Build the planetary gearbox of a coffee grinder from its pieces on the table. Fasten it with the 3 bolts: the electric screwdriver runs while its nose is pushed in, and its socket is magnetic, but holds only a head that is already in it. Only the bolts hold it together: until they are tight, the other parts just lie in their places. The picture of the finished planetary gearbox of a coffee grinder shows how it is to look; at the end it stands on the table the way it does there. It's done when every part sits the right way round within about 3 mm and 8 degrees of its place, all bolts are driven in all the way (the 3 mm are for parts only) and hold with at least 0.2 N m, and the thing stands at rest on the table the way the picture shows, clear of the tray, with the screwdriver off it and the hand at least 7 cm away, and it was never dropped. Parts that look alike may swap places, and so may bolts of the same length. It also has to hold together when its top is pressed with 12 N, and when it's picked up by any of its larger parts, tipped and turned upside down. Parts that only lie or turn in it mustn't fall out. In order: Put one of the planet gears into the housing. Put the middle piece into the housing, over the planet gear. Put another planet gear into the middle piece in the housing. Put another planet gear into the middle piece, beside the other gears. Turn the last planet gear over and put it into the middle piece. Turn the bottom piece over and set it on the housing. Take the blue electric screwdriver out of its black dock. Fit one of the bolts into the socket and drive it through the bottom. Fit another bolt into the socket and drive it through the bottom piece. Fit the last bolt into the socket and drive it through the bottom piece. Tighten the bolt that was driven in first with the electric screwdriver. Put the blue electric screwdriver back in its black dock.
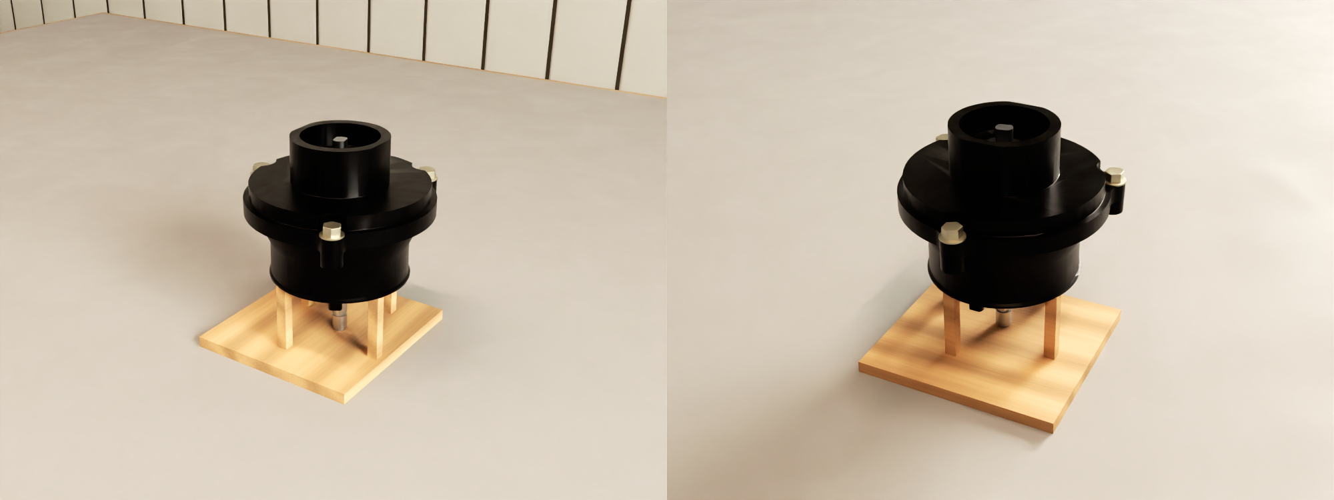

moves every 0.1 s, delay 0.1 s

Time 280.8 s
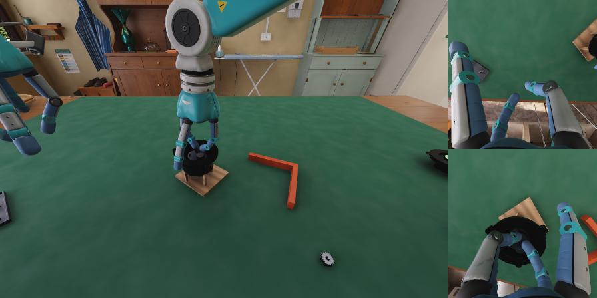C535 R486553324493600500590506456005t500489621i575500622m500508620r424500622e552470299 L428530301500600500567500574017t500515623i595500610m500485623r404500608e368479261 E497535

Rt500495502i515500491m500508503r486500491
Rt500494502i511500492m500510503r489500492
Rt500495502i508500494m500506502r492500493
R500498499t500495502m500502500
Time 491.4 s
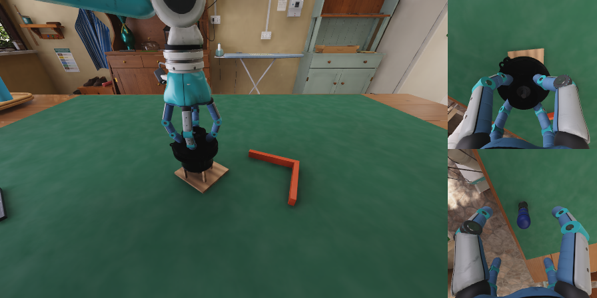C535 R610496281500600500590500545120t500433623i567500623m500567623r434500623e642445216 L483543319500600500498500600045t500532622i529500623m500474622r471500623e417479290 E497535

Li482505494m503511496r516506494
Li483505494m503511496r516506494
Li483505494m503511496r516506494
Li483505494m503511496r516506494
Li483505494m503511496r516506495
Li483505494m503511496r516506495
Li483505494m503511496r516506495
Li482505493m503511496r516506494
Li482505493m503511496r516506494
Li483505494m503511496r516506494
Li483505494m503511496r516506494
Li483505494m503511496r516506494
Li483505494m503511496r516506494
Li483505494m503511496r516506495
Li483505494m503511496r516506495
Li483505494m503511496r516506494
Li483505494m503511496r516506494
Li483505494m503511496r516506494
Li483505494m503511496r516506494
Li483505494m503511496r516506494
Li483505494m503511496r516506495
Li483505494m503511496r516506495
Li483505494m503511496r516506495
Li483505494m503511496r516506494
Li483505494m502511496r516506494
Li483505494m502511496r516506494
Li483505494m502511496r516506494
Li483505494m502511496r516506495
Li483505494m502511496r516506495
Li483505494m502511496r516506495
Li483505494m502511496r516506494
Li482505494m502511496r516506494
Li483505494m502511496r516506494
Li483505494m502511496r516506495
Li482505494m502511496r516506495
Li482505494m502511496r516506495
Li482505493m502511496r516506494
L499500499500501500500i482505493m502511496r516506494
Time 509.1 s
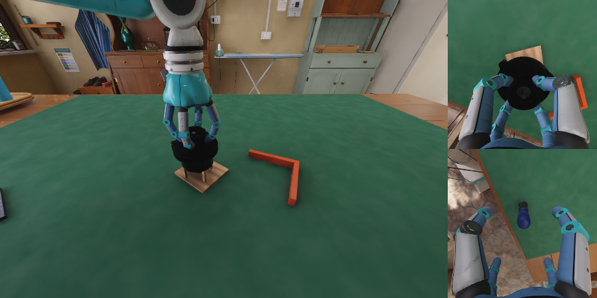C535 R610496281500600500590500545120t500433623i567500623m500567623r434500623e642445216 L482543319500600500513500599039t500529622i526500623m500476622r474500622e417479290 E497535

Li485503494r515503494
L500499499i485503494r515503494
Li485503494r515503494
Lt500491498i483500494m500513495r516500494
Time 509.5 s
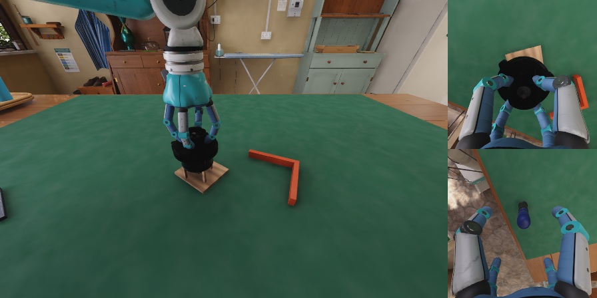C535 R610496281500600500590500545120t500433623i567500623m500567623r434500623e642445216 L482544318500600500514500599039t500529622i526500623m500477622r474500622e417479291 E497535

hold
hold
hold
hold
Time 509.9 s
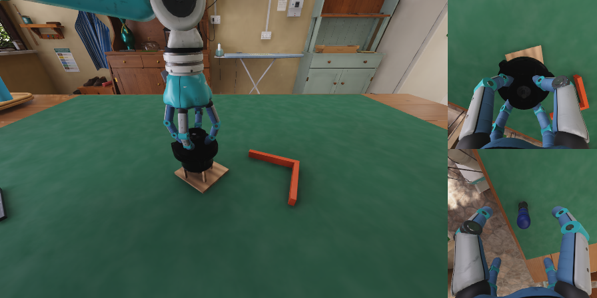C535 R610496281500600500590500545120t500433623i567500623m500567623r434500623e642445216 L482544319500600500514500599039t500529622i526500623m500477622r474500622e417479290 E497535

hold
hold
hold
hold
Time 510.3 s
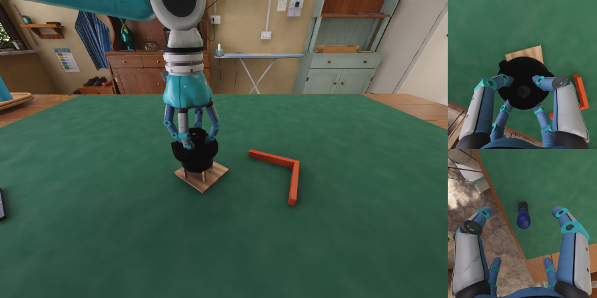C535 R610496281500600500590500545120t500433623i567500623m500567623r434500623e642445216 L482544319500600500514500599039t500529622i526500623m500477622r474500622e417479290 E497535

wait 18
Lr516500494
hold
hold
Lt500490497
hold
Li483500493
hold
hold
hold
hold
hold
hold
hold
hold
hold
hold
hold
Lt500490496m500512495
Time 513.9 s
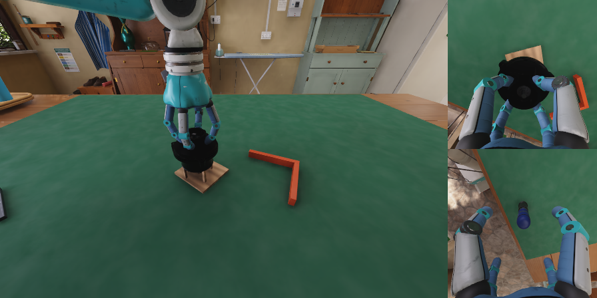C535 R610496281500600500590500545120t500433623i567500623m500567623r434500623e642445216 L482544319500600500514500599038t500529622i526500623m500477622r474500623e417479290 E497535

hold
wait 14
L501498499500498500500
L501498499500497500500
L500499499
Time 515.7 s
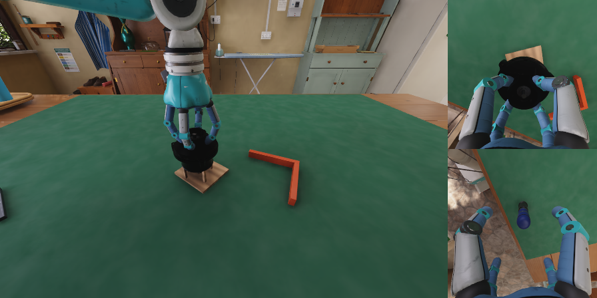C535 R610496281500600500590500545120t500433623i567500623m500567623r434500623e642445216 L483544319500600500512500599038t500529622i526500623m500477622r474500623e417479290 E497535

L500500498t500493498i488500496m500509497r511500496
Lt500498499i496500499m500503499r503500499
L500499499t500501500i501500500m500499500r499500500
Lt500504500i507500500m500492500r494500500
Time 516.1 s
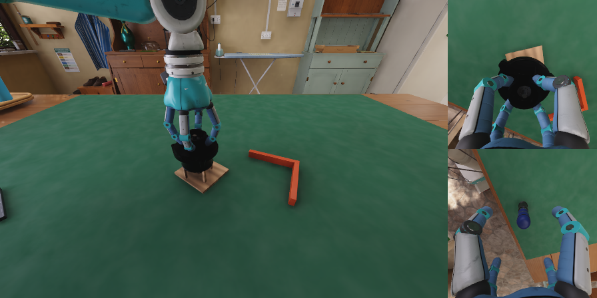C535 R610496281500600500590500545120t500433623i567500623m500567623r434500623e642445216 L483545318500600500511500599041t500531622i526500623m500477622r473500623e417480290 E497535

Lt500507501i511500500m500488501r491500500
Lt500504500m500488501
Lt500502500
hold
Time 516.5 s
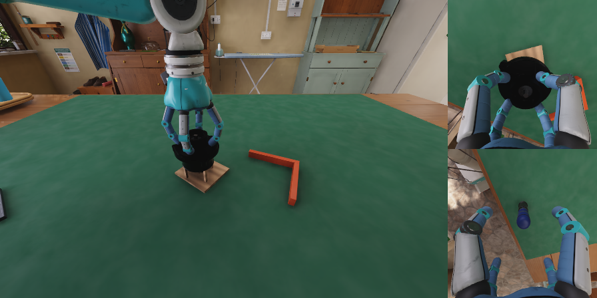C535 R610496281500600500590500545120t500433623i567500623m500567623r434500623e642445216 L483545318500600500511500599059t500538623i536500623m500466623r464500623e417480290 E497535

Lt500499500m500498500
hold
Lm500499500
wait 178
Rt500502500i499500500m500499500r501500500 L500497499
Rt500510502i488500503m500487503r513500503 L500494500
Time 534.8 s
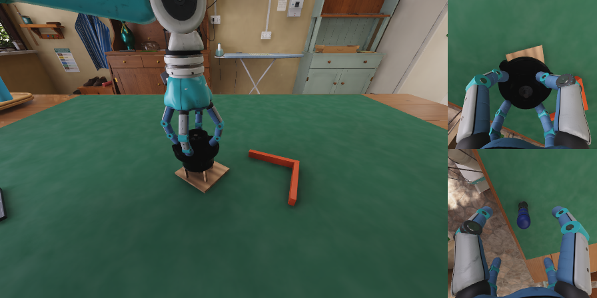C535 R610496281500600500590500545120t500433623i567500623m500567623r434500623e642445216 L483545318500600500511500599061t500537623i537500623m500463623r463500623e417480290 E497535

R500499500t500519503i473500503m500472503r528500503 L500490500
R500501500500501500500t500531500i455500497m500455497r545500497 L499485499
R500503500t500529497i457500492m500457492r543500492 L497481497
R500504500500501500500t500530491i458500481m500459481r541500481 L493479494
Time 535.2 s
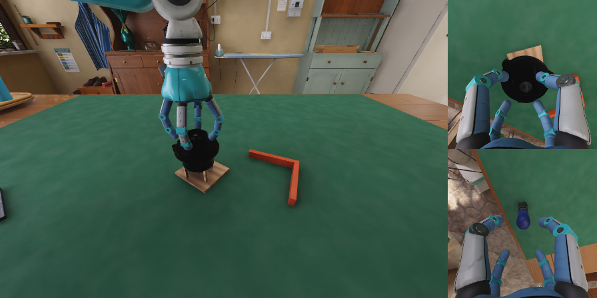C535 R610497281500600500590500544062t500458625i535500625m500534625r466500625e642445216 L482540318500600500511500599061t500537623i537500623m500463623r463500623e416478291 E497535

R500505500500501500500t500524489i476500485m500476485r524500485 L485481492
R500508500500501500500t500514493i490500493m500490493r510500493 L473485488500501500500
R500510500500501500500t500488505i524500511m500524511r475500511 L463489485500502500500
R500509499500501500500t500476508i533500512m500532512r467500512 L458491484500502500500
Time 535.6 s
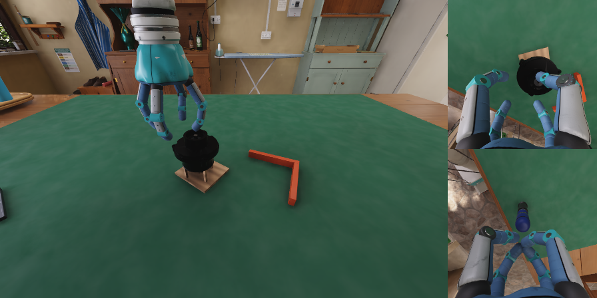C535 R610501282500600499591500542010t500485615i507500612m500508612r493500612e642445217 L473533314500600500512500599061t500537623i537500623m500463623r463500623e408473289 E497535

R499508500500501500500 L456492483500502501500
L456492482500502501500
R500500500 L457493482499502500500
L456494482499502500500
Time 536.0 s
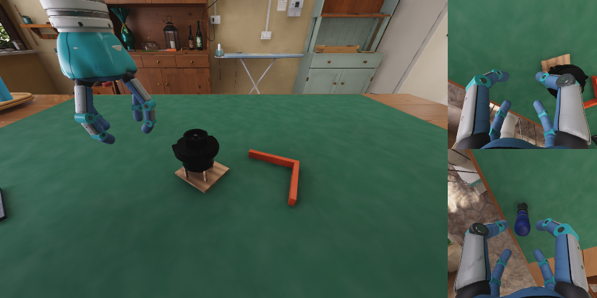C535 R610504282500600499591500541062t500462623i537500623m500537623r463500623e642445218 L456531308500600501515499599061t500537623i537500623m500463623r463500623e389470281 E497535

L456494481
L457494482500502500500
L458495484500502500500
L461495486500502500500e474487468
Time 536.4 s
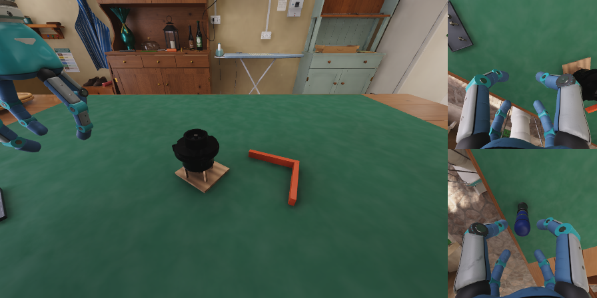C535 R610504282500600499591500541065t500461623i539500623m500539623r461500623e642445218 L434529299500600501518499598061t500537623i537500623m500463623r463500623e372467268 E497535

Re501500500 L467495487
L476497490500501501500
L486498493
L494497498
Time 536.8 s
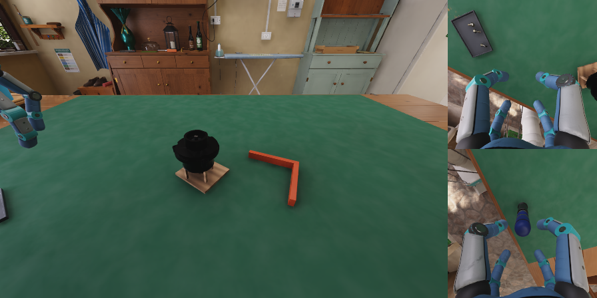C535 R610505282500600499591500541065t500461623i539500623m500539623r461500623e642446218 L422528295500600501520499598061t500537623i537500623m500463623r463500623e363464255 E497535

L498498499
hold
hold
hold
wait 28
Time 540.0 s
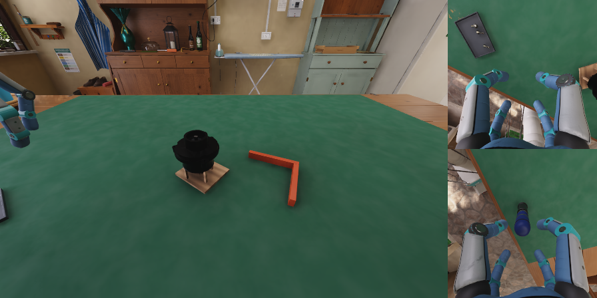C535 R610505282500600499591500541065t500461623i539500623m500539623r461500623e642446218 L421528294499600500520500598061t500537623i537500623m500463623r463500623e362463254 E497535

hold
R500500499
R500504499
R500509500
R500517500
R500524499
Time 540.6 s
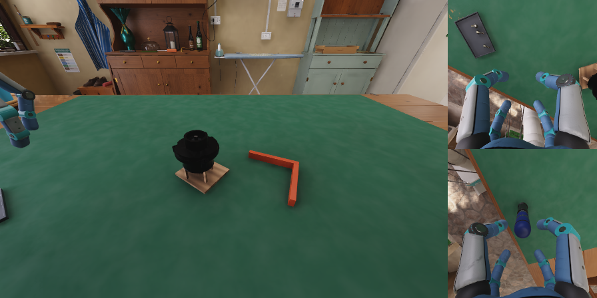C535 R610507282500600499591500541065t500461623i539500623m500539623r461500623e642446218 L421528294499600500520500598061t500537623i537500623m500463623r463500623e362463254 E497535

R500527500
R500529500
R500530499
R500527498
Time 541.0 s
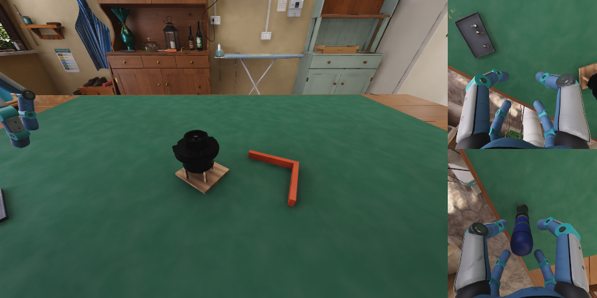C535 R610520282500600499591500541065t500461623i539500623m500539623r461500623e642446221 L421528294499600500520500598061t500537623i537500623m500463623r463500623e362463254 E497535

R500520498
R500512499
R501505500
hold
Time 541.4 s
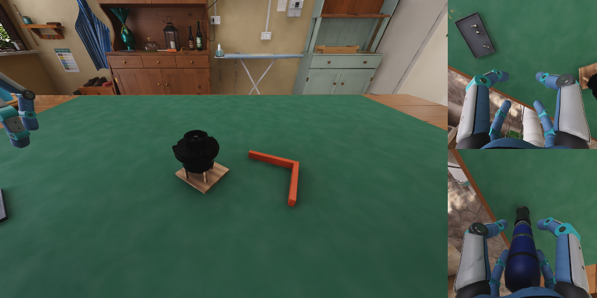C535 R610530282500600499591500541065t500461623i539500623m500539623r461500623e642447224 L421528294499600500520500598061t500537623i537500623m500463623r463500623e362463254 E497535

hold
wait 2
R500499500
R500502500
R500504499
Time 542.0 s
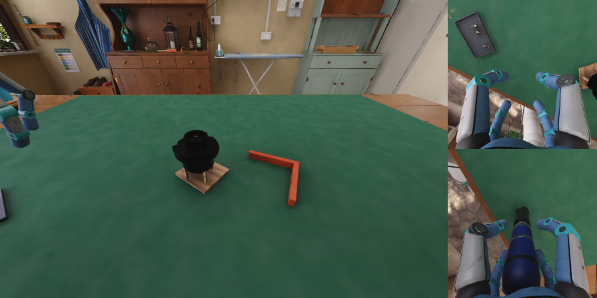C535 R610530282500600499591500541065t500461623i539500623m500539623r461500623e642447225 L421528294499600500520500598061t500537623i537500623m500463623r463500623e362463254 E497535

R500504499
R500504499
R500504499
R501502499
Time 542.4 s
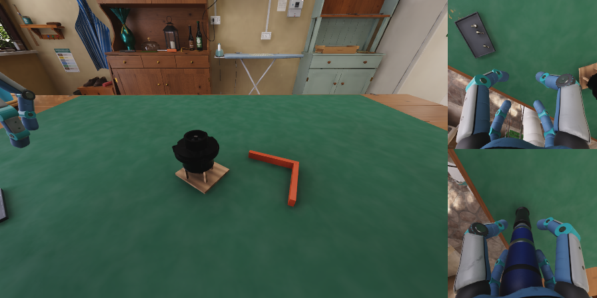C535 R610533282500600500591500541065t500461623i539500623m500539623r461500623e642447226 L420528294499600500520500598061t500537623i537500623m500463623r463500623e362463254 E497535

R500498499
hold
hold
hold
hold
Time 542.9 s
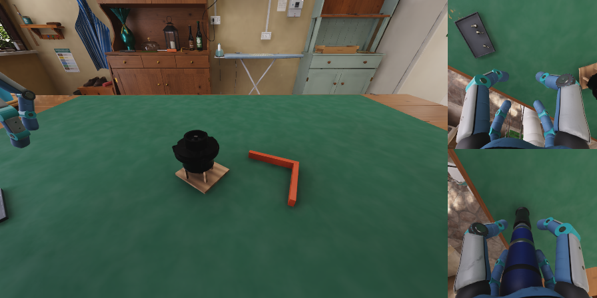C535 R610533282500600500591500541065t500461623i539500623m500539623r461500623e642447226 L420528294499600500520500598061t500537623i537500623m500463623r463500623e362463254 E497535

hold
Rt500504500i496500500m500495500r504500500
Rt500505500i495500500r505500500
Rt500505500i495500500m500495500r505500500
Rt500505500i495500500m500494500r505500500
Rt500505500i495500500m500494500r505500500
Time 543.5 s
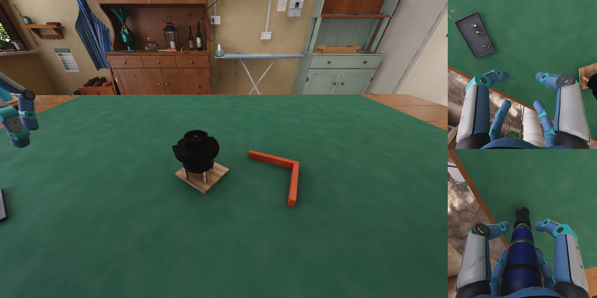C535 R610533282500600499591500541056t500465623i535500623m500535624r465500623e642447226 L421528294499600500520500598061t500537623i537500623m500463623r463500623e362463254 E497535

Rt500505500i495500500m500494500r505500500
Rt500505500i495500500m500494500r505500500
Rt500505500i495500500m500494500r505500500
Rt500505500i495500500m500494500r505500500
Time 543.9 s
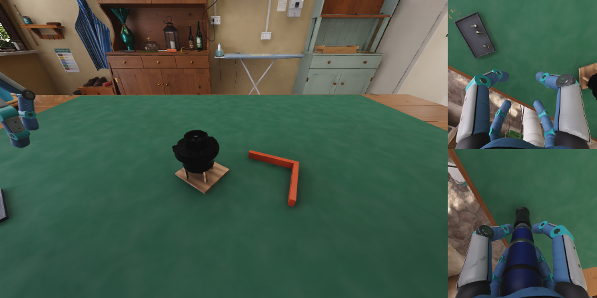C535 R610533282500600499591500541043t500472623i530500623m500528624r471500623e642447226 L421528294499600500520500598061t500537623i537500623m500463623r463500623e362463254 E497535

Rt500505500i495500500m500494500r505500500
Rt500505500i495500500m500494500r505500500
Rt500505500i495500500m500499499r505500500
Rt500500499i495500500m500499499r505500500
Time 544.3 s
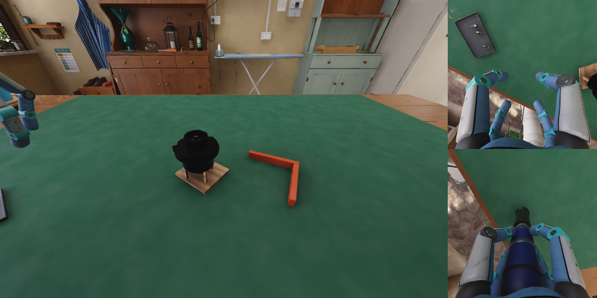C535 R610533282500600499591500541033t500476624i524500623m500523624r476500623e642447226 L421528294499600500520500598061t500537623i537500623m500463623r463500623e362463254 E497535

Rt500503499i497500499m500494498r504500499
Rt500509496i489500495m500485494r511500495
Rt500514494i483500491m500479490r518500491
Rt500515493i480500490m500477489r520500490
Ri481500491m500478490
R500498499t500518492i477500488m500474487r524500488
R500494499t500527483i464500475m500462473r536500474
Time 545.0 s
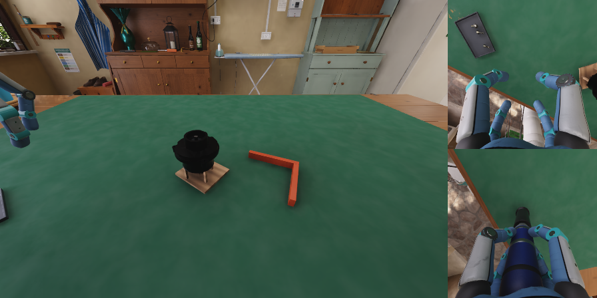C535 R610533282500600499591500541031t500478623i522500623m500522623r478500623e642448226 L421528294499600500520500598061t500537623i537500623m500463623r463500623e362463254 E497535

R500488499t500532477i459500466m500456463r542500465
R500478499t500532477
R499469498i459500466
R499465498
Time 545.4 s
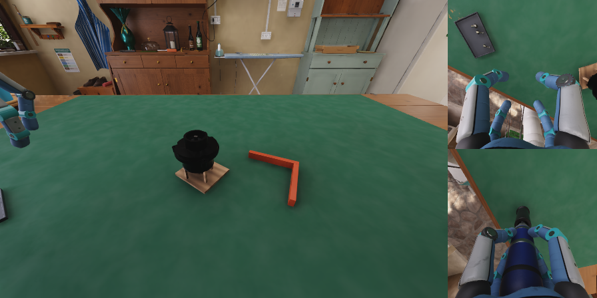C535 R610528282500600499591500541029t500479622i521500622m500521623r479500622e642447223 L420528294499600500520500598061t500537623i537500623m500463623r463500623e362463254 E497535

R500464500
R501463501
R500462501
R500463501
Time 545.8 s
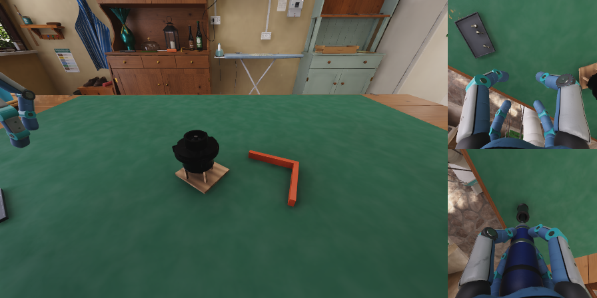C535 R610514282500600500591500541029t500479622i521500622m500521623r479500622e642446218 L421528294499600500520500598061t500537623i537500623m500463623r463500623e362463254 E497535

R500467501
R499476500
R499485499
R500492499
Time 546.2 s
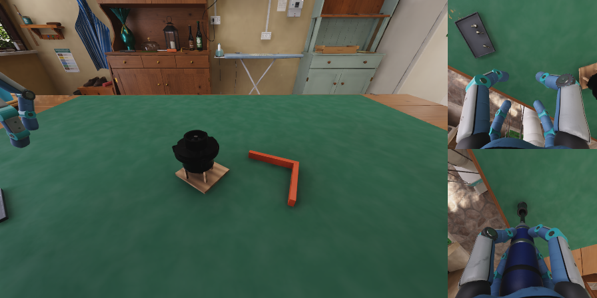C535 R610501282500600499591500541029t500479622i521500622m500521623r479500622e642445217 L421528294499600500520500598061t500537623i537500623m500463623r463500623e362463254 E497535

hold
Rr541500465
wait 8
Rt500532478
hold
hold
hold
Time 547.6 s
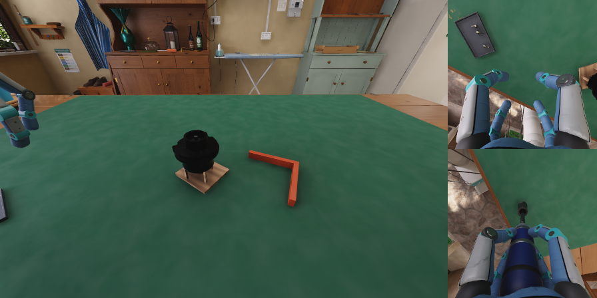C535 R610499282500600499591500541029t500479622i521500622m500521623r479500622e642445217 L421528294499600500520500598061t500537623i537500623m500463623r463500623e362463254 E497535

hold
hold
hold
hold
Ri459500465
hold
hold
hold
hold
hold
Rr541500464
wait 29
Ri459501465
Ri459501465
Ri459501465
R498496500i459501465
R494495502i459501465r541501464
R488493504i459501465r541501464
R479491507t500531479i459501465r541501464
R471489511i459501465r541501464
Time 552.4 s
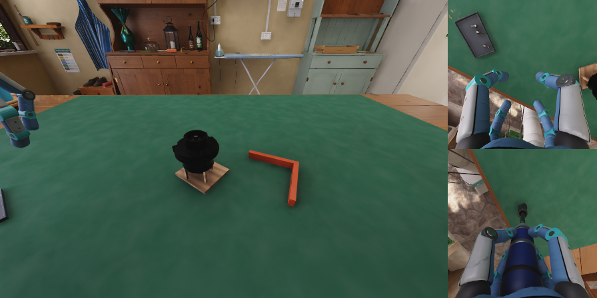C535 R607498283500600499591500541029t500479622i521500622m500521623r479500622e642445220 L421528294499600500520500598061t500537623i537500623m500463623r463500623e362463254 E497535

R465488515i459501465r541501464
R462487516i459501465r541501464
R461487516i459501465r541501464e489492540
R461487516i459501465r541501464
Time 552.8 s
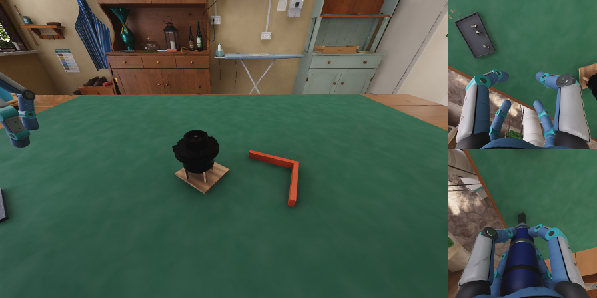C535 R593494289500600499591500541029t500479622i521500622m500521623r479500622e640443235 L421528294499600500520500598061t500537623i537500623m500463623r463500623e362463254 E497535

R460486516i459501465r541501464
R462486515i459501465r541501464
R467486514i459501465r541501464
R473488512i459501465m500457464r541501464
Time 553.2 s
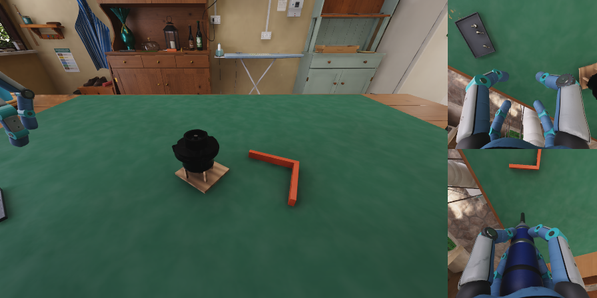C535 R576489297500600499591500541029t500479622i521500622m500521623r479500622e632439253 L421528294499600500520500598061t500537623i537500623m500463623r463500623e362463254 E497535

R480491508i459501465r541501464
R488494504i459501465r541501464
Ri459501465r541501464
R499496499i459501465r541501464
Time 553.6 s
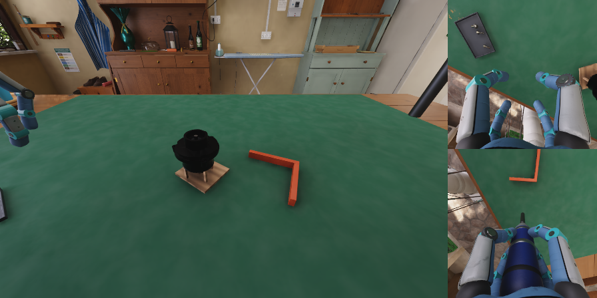C535 R566486301500600499591500541029t500479622i521500622m500521623r479500622e627437261 L421528294499600500520500598061t500537623i537500623m500463623r463500623e362463253 E497535

Ri459501465r541501464
R500497499i459501465r541501464
Ri459501465r541501464
Ri459501465r541501464
Ri459501465r541501464 B500500501
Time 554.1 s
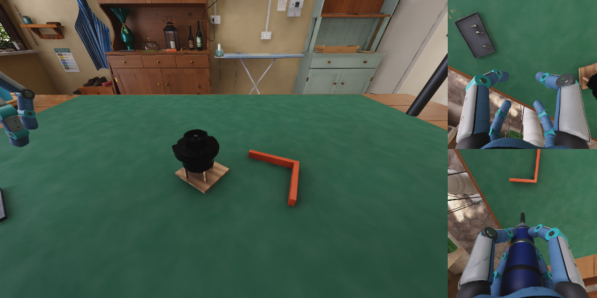C535 R566486301500600499591500541029t500479622i521500622m500521623r479500622e626437262 L421528294499600500520500598061t500537623i537500623m500463623r463500623e362463254 E497535

R499497500i459501465r541501464 L499499498 B500500505
R496497502500499500500i459501465r541501464 L496499496500499500500 B500500512
R492497504500498500500i459501465r541501464 L493498493500498500500 B500500520
R489497504501497500500i459501465r541501464 L491498490500497500500 B500501527
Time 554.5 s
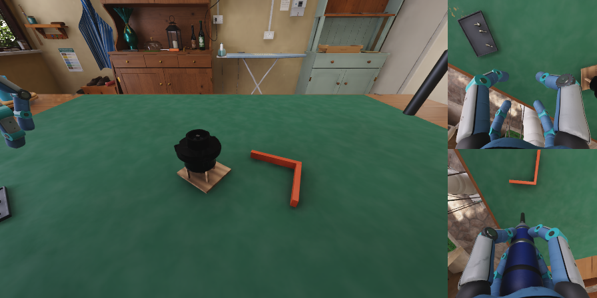C535 R564486303500600499590500543029t500479622i521500622m500521623r479500622e626437262 L419528292499600500518500598061t500537623i537500623m500463623r463500623e361463252 E497535

R489497504501497500500i459501465r541501464 L490499490500497500500 B500502532
R489498505500497500500i459501465r541501464 L490499492500497500500 B500503537
R489498506500497500500i459501465r541501464 L490498493500497500500 B500504543
R489497505500497500500i459501465r541501464 L490498492500497500500 B500505548
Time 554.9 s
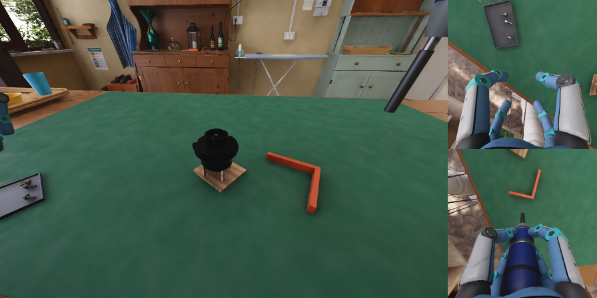C536 R562485308500600500588500547029t500479622i521500622m500521623r479500622e625436268 L417527291499600500514500599061t500537623i537500623m500463623r463500623e361461252 E497535

R489497503500498500500i459501465r541501464 L491499491 B500507553
R489497503500498500500i459501465r541501464 L491499492500498500500 B500508557
R489497504500498500500i459501465r541501464 L490498494500498500500 B500510562
R489497503501498500500i459501465r541501464 L490498493500498500500 B501512566
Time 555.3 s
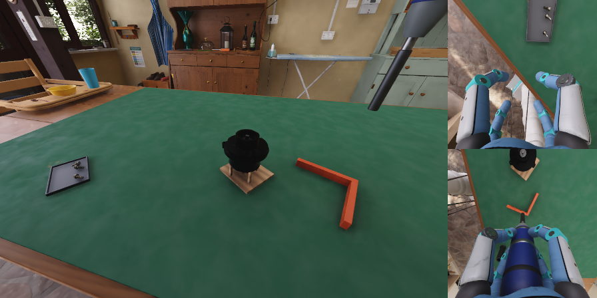C535 R554486312500600499586500551029t500479622i521500622m500521623r479500622e619436275 L410527289499600500509500600061t500537623i537500623m500463623r463500623e357459247 E497535

R488497502501498500500i459501465r541501464 L491499492500498500500 B501514570
R489497503500498500500i459501465r541501464 L491499494500498500500 B502516572
R490497502500498500500i459501465r541501464 L491498494500498500500 B503519577
R489498502i459501465r541501464 L491499495 B504521576
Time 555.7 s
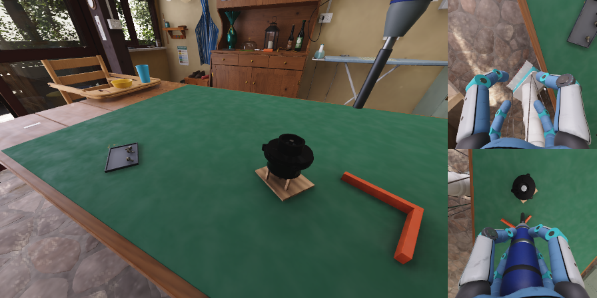C535 R551482314500600500583500555029t500479622i521500622m500521623r479500622e618432279 L408524283499600500504500600061t500537623i537500623m500463623r463500623e358454240 E497535

R493498500i459501465r541501464 L493499497 B504524573
R497497498i459501465r541501464 L496498499 B504526572
R497497497i459501465r541501464e498496500 L497498501 B504529569
R496498498500501500500i459501465r541501464 L496499502500501500500 B503532570
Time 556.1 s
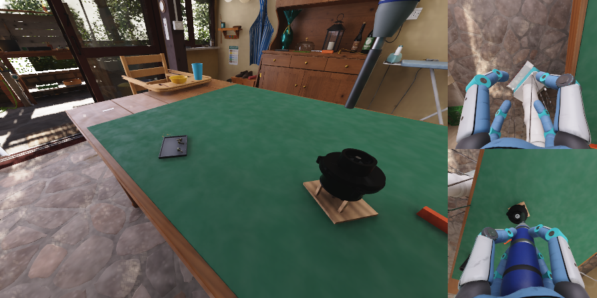C535 R548486314500600500583500555029t500479622i521500622m500521623r479500622e616436281 L405528284499600500504500600061t500537623i537500623m500463623r463500623e357457237 E497535

R494498498i459501465r541501464 L494499500 B503534570
R495497498i459501465r541501464 L495499499 B503537568
R496497498i459501465r541501464 L496498501 B502540564
R499497497500501500500i459501465r541501464 L497498503500501500500 B502542559
